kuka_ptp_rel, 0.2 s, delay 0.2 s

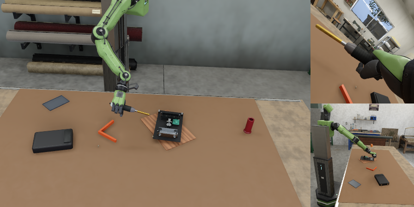R joints -30 63 71 -50 101, 242 -741 927, -8 -36 -93, 27 -91 32, 0, tips 35 64 103, 20 38 67, 5 37 67, -10 35 60. Torso joints 860. Base. Camera 792 -1859 1953, -23 77 -60, 95 32 4

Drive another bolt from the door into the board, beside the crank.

PTP_REL {A1 0.54, A2 -0.56, A3 -0.37, A4 0.13, A5 -0.65}
SET_torso({t1 -20.5})
